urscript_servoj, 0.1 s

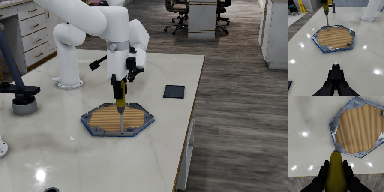R joints 30 2 -4 122 0 56 -150, 477 -122 183, 0 0 -100, 6 100 0, 34. L joints -62 14 44 143 53 63 -147, 411 257 93, 0 -85 -52, -100 0 0, 2. Camera 814 -1153 620, -22 89 -39, 97 23 -2
servoj([0.5251, 0.0371, -0.0626, 2.1315, 0.0009, 0.9724, -2.6221]) # right
rq_move(157) # right
servoj([-1.0806, 0.2447, 0.7758, 2.4978, 0.9268, 1.0912, -2.5731]) # left
rq_move(250) # left

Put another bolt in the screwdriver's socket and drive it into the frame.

servoj([0.5242, 0.0407, -0.0628, 2.1393, 0.0076, 0.9648, -2.6271]) # right
rq_move(254) # right
rq_move(255) # left
